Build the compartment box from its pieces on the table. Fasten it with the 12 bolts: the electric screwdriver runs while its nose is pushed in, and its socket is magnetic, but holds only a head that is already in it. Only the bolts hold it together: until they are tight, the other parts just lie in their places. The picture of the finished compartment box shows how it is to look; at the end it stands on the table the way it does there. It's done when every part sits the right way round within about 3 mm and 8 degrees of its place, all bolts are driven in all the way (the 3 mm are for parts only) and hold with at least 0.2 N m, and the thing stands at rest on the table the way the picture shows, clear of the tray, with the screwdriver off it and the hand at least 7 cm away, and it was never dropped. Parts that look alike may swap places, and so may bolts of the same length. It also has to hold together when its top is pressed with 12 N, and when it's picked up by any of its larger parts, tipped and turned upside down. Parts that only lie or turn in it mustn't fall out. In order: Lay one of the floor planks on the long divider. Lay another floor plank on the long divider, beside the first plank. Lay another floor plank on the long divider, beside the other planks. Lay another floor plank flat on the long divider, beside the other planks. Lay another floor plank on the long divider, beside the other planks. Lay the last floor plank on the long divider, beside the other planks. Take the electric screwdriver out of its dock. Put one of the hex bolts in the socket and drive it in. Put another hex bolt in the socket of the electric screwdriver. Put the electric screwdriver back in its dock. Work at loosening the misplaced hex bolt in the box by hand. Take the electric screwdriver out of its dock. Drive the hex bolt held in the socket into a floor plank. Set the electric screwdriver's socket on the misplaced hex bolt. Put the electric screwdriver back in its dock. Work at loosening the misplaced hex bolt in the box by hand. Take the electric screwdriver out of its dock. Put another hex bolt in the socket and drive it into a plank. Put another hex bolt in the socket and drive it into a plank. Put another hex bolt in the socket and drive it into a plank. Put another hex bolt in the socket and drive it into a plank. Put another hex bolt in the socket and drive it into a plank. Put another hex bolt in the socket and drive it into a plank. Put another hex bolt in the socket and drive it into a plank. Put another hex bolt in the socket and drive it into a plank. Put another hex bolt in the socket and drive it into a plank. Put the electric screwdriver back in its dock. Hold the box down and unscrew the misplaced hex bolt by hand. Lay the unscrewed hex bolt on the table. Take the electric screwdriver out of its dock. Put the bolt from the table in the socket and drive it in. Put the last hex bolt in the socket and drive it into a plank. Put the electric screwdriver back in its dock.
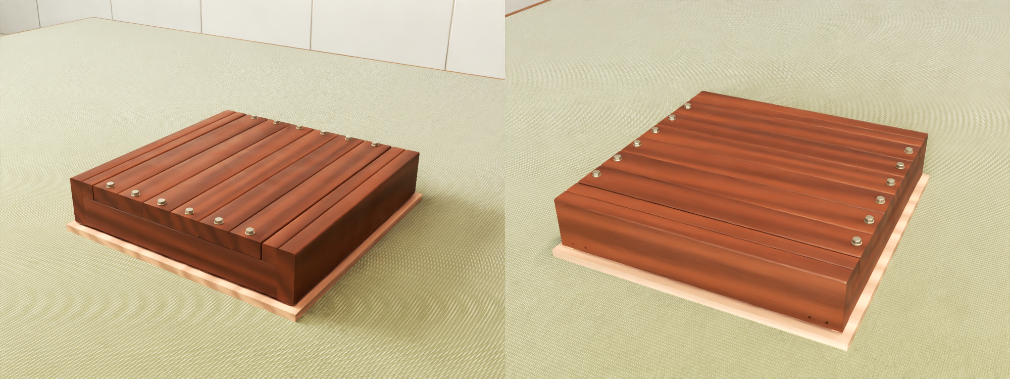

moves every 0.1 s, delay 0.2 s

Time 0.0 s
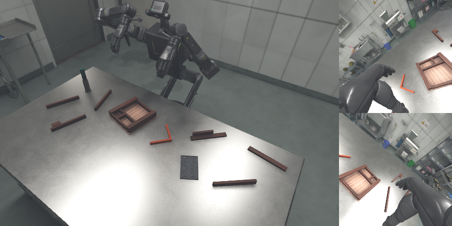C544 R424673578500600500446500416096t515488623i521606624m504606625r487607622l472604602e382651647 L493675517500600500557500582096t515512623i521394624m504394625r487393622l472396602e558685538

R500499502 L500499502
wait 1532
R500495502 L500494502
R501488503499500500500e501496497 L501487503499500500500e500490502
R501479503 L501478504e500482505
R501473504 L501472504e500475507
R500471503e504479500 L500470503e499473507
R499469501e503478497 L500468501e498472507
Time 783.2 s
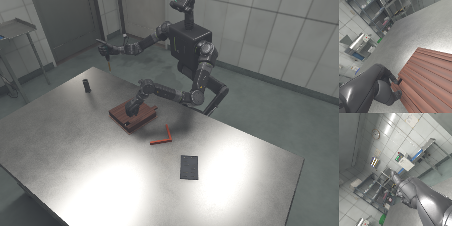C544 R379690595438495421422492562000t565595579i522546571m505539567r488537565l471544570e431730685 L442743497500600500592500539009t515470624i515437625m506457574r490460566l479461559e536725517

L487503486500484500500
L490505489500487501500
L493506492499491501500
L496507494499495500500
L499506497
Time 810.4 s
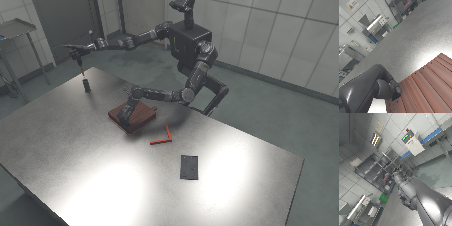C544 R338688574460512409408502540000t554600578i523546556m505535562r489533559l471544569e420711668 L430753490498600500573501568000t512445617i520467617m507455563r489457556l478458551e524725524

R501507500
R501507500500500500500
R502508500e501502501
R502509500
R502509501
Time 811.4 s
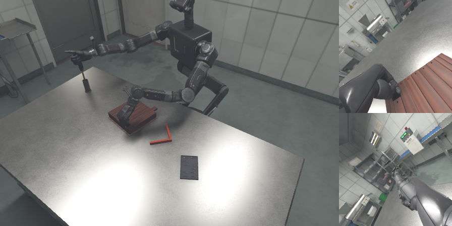C544 R338698574460512409408502540000t554600578i523546556m505535562r489533559l471544569e422716668 L430753490498600500573501568000t512445617i520467617m507455563r489457556l478458551e524725524

R501514501
R501513501
R501514501e502505500
R501513501
R501512501
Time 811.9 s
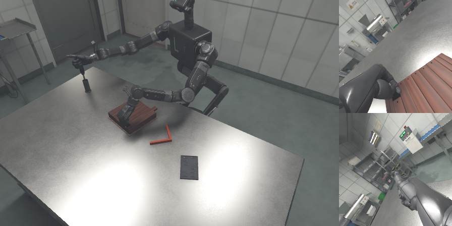C544 R338706574461512409408502540000t554600578i523546556m505535562r489533559l471544569e424720668 L430753490498600500573501568000t512445617i520467617m507455563r489457556l478458551e524725524

R501509500
R501507500
R501503500
hold
hold
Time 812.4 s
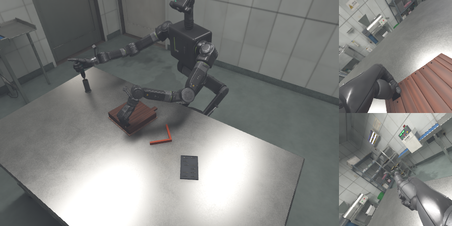C544 R338713574460512409408502540000t554600578i523546556m505535562r489533559l471544569e425723668 L430753490498600500573501568000t512445617i520467617m507455563r489457556l478458551e524725524

hold
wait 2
R502499500
R501500500
R501500500
R501501500
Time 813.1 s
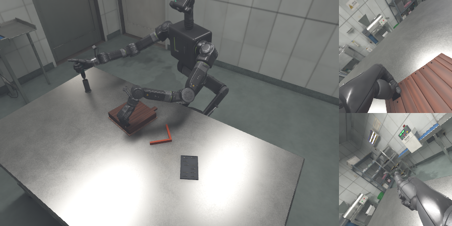C544 R338714574460512409408502540000t554600578i523546556m505535562r489533559l471544569e425723668 L430753490498600500573501568000t512445617i520467617m507455563r489457556l478458551e524725524

R502501500
R502501500
R502501501
hold
R501501500
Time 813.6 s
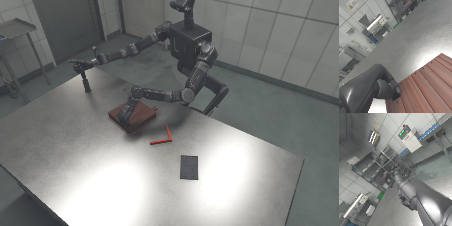C544 R338715574461512409408502540000t554600578i523546556m505535562r489533559l471544569e426724668 L430753490498600500573501568000t512445617i520467617m507455563r489457556l478458551e524725524

R501500500
R501501500
R501500501
R501500501
R501500501
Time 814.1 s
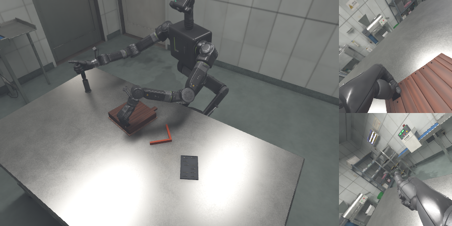C544 R338716574460512409408502540000t554600578i523546556m505535562r489533559l471544569e426725668 L430753490498600500573501568000t512445617i520467617m507455563r489457556l478458551e524725524

R501500500
R501500500
hold
R501498501
hold
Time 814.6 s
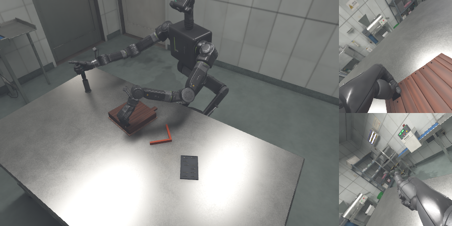C544 R338717574461512409408502540000t554600578i523546556m505535562r489533559l471544569e426725668 L430753490498600500573501568000t512445617i520467617m507455563r489457556l478458551e524725524

hold
hold
R502498500
hold
hold
hold
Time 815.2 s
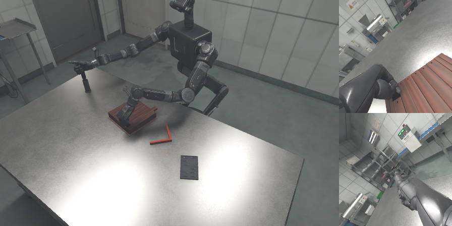C544 R337717574460512409408502540000t554600578i523546556m505535562r489533559l471544569e426725668 L430753490498600500573501568000t512445617i520467617m507455563r489457556l478458551e524725524

hold
hold
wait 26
R501498500500500500500m500502497r500502498
Rt503499501i500500507m500505506r500504505l500502500
Rt507498501i500505521m500512518r500512518l500504503
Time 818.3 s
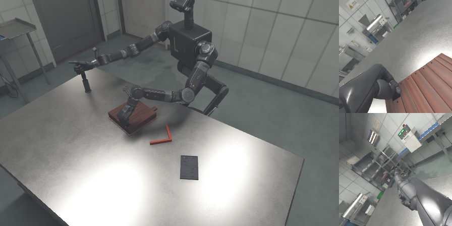C544 R338717574460512409408502540000t554600578i523546556m505535562r489533559l471544569e426725668 L430753490498600500573501568000t512445617i520467617m507455563r489457556l478458551e524725524

Rt508497502i500510526m500521525r499517522
Rt507497501i500510520m500519520r499519519
R501499501i500506509m500511510r500513510l499503501
Ri500503503r500504503l499503501
Rl499503501
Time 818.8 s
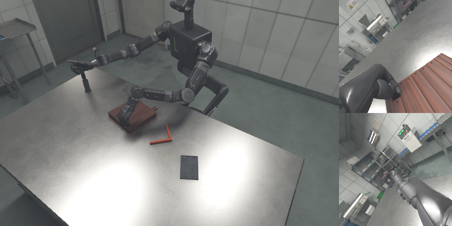C544 R338717574460512409408502540000t563596580i522555584m505556589r488552584l471548573e426725668 L430753490498600500573501568000t512445617i520467617m507455563r489457556l478458551e524725524

Rr500499499l500502500
hold
hold
Rl500500499
Rl500499499
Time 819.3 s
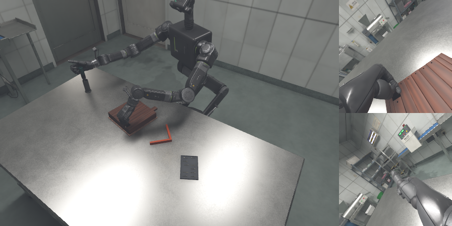C544 R338717574460512409408502540000t564596580i522557585m505558590r488554585l471552574e426725668 L430753490498600500573501568000t512445617i520467617m507455563r489457556l478458551e524725524

hold
Rl500499499
Rl500499499
hold
hold
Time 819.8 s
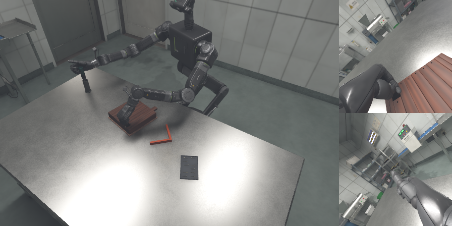C544 R337717574460512409408502540000t564596580i522557585m505558590r488554585l471551573e426725668 L430753490498600500573501568000t512445617i520467617m507455563r489457556l478458551e524725524

Rl500499500
hold
hold
hold
hold
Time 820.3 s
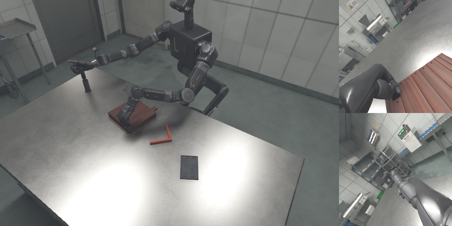C544 R338717574460512409408502540000t564596580i522557585m505558590r488554585l471550574e426725668 L430753490498600500573501568000t512445617i520467617m507455563r489457556l478458551e524725524

hold
hold
Rl500501499
hold
hold
hold
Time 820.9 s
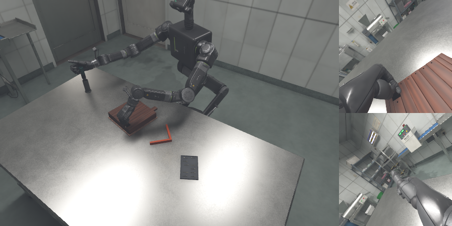C544 R338717574460512409408502540000t564596580i522557585m505558590r488554585l471550573e426725668 L430753490498600500573501568000t512445617i520467617m507455563r489457556l478458551e524725524

hold
hold
hold
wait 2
Rl499500500
hold
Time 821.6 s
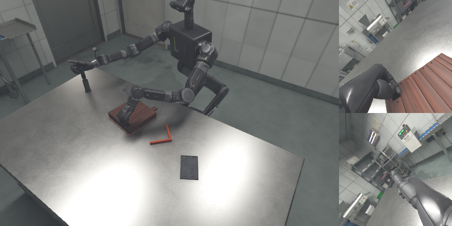C544 R338717574460512409408502540000t564596580i522557585m505558590r488554585l471550573e426725668 L430753490498600500573501568000t512445617i520467617m507455563r489457556l478458551e524725524

Rl500499500
Rl500499500
hold
hold
hold
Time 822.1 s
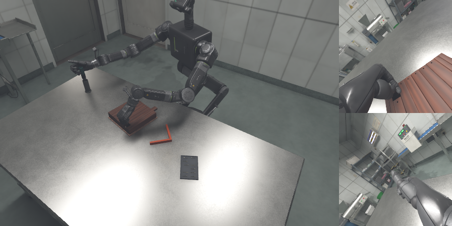C544 R338717574460512409408502540000t564596580i522557585m505558590r488554585l470550574e426725668 L430753490498600500573501568000t512445617i520467617m507455563r489457556l478458551e524725524

hold
hold
Rl500500499
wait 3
Ri500502504m500502503r500502504l500500501
Ri500505507m500506507r500507510l501504506
Ri500507507m500507508r500507509l501506509
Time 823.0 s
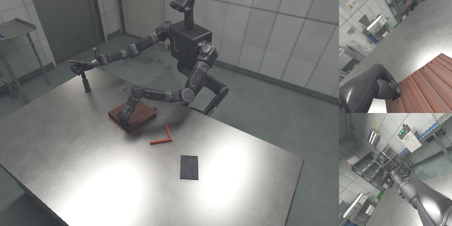C544 R337717574460512409408502540000t564596580i522557585m505558590r488554585l470550573e426725668 L430753490498600500573501568000t512445617i520467617m507455563r489457556l478458551e524725524

Ri500505506m500506506l501506507
Rl500503503
Rl499500500
hold
hold
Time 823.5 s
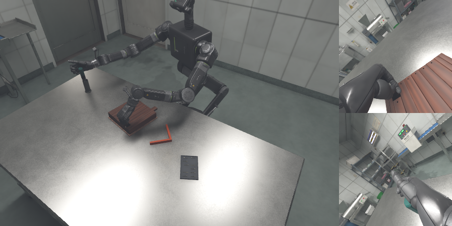C544 R338717574460512409408502540000t564596580i522564595m505566600r488561595l471556583e426725668 L430753490498600500573501568000t512445617i520467617m507455563r489457556l478458551e524725524

hold
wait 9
Ri500501501m500501502r500501501l500501501
Ri501512509m500513508r499511508l499509506
Ri501513509m500514511r499513511l498512508
Ri501512506m500514508r499513508
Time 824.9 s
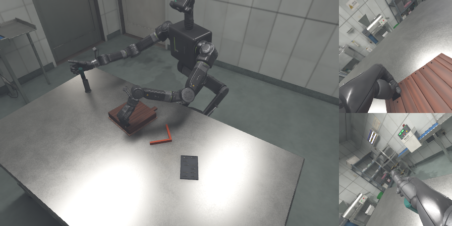C544 R338717574460512409408502540000t564596580i522564596m505566600r488562595l470556582e426725668 L430753490498600500573501568000t512445617i520467617m507455563r489457556l478458551e524725524

Ri500507501r500508503l499505503
Rr500504500
hold
hold
hold
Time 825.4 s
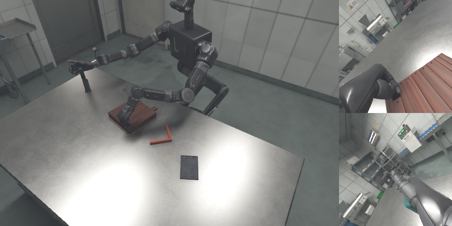C544 R338717574460512409408502540000t564596580i523580605m505583611r487578606l468568591e426725668 L430753490498600500573501568000t512445617i520467617m507455563r489457556l478458551e524725524

hold
hold
hold
hold
hold
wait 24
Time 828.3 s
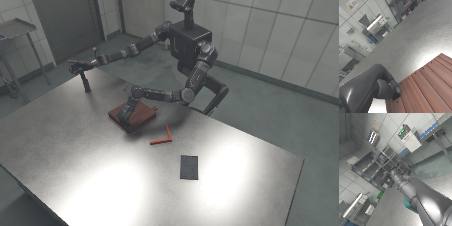C544 R338717574460512409408502540000t564596580i523581604m505584611r487578606l468568591e426725668 L430753490498600500573501568000t512445617i520467617m507455563r489457556l478458551e524725524

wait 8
L501497500
L501494500
L502491500t506491496i501506496
L503489499t505501501i499495502m500500502r500500502l500501501
L504488498t504516506i497481507m500501507r500501504l501502505
L504489497t503522506i496477507r500502505
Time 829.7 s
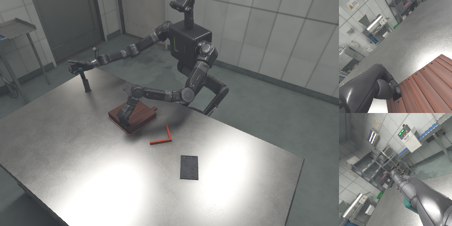C544 R337717574460512409408502540000t564596580i523581604m505584611r487578606l468568591e426725668 L430752490498600500573501568000t512445617i520467617m507455563r489457556l478458551e524725524

L503492498i496478507m500500506l500501504
Lt504519506i496476508m500500505r500500502
L501498500m500501504r500500502l500500502
Lt504519507r501501504l500501503
hold
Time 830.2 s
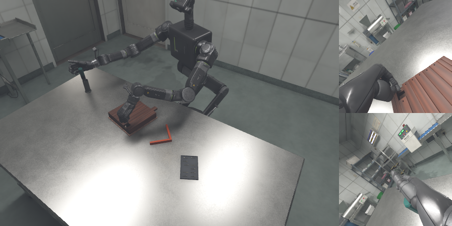C544 R338717574460512409408502540000t564596580i523581604m505584611r487578606l468568591e426725668 L432748489498600500573501568000t511449618i519461618m507456571r490459561l479460556e524723523

hold
Lt503520507r500500501
hold
hold
Lt505508502
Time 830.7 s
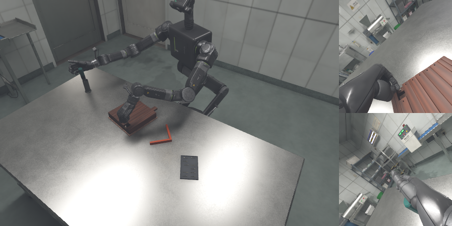C544 R338717574460512409408502540000t564596580i523581604m505584611r487578606l468568591e426725668 L432748489498600500573501568000t508454620i518451622m507457574r490460566l478461559e524723522

hold
hold
hold
hold
hold
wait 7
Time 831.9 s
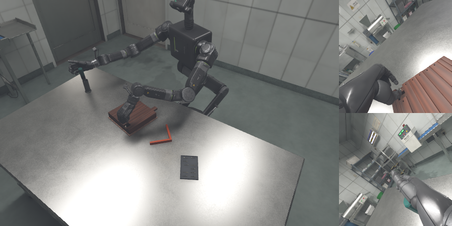C544 R338717574460512409408502540000t564596580i523581604m505584611r487578606l468568591e426725668 L432748489498600500573501568006t515469624i516438626m507457574r490460566l478461559e524723522

hold
hold
hold
hold
hold
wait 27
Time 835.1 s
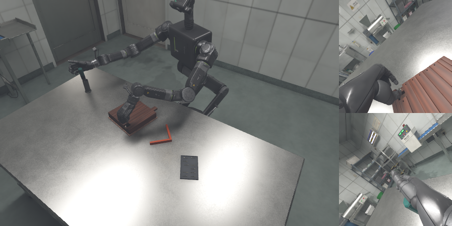C544 R338717574460512409408502540000t564596580i523581604m505584611r487578606l468568591e426725668 L432748489498600500573501568006t515469624i516438626m507457574r490460566l478461559e524723522

hold
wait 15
L501501499
L501503496500499499500
L501506494
L501506494500499499500
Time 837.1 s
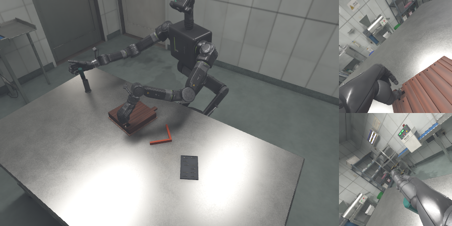C544 R338717574460512409408502540000t564596580i523581604m505584611r487578606l468568591e426725668 L432748488498600500573501568006t515469624i516438626m507457574r490460566l478461559e524723522

L502507495
L502505498
L502505499
L501505500499500500500
L501505501
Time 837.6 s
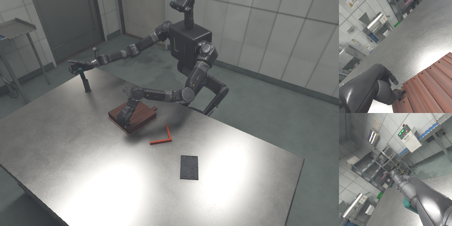C544 R338717574460512409408502540000t564596580i523581604m505584611r487578606l468568591e426725668 L432752486500600500572500569006t515469624i516438626m507457574r490460566l478461559e524723523

L501504501
L501502500
L501501500
hold
hold
